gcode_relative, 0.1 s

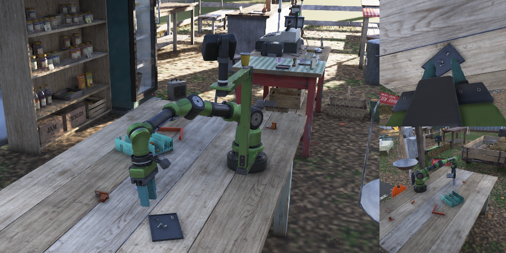R 198 555 85, -13 0 -99, -4 -100 0, 40. Camera -346 1702 771, 32 -89 -33, -94 -34 1

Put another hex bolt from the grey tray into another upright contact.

G91 G1 X-17.9 Y3.7 Z-5.7 A0.1 B0.3 C0.2 S39.8
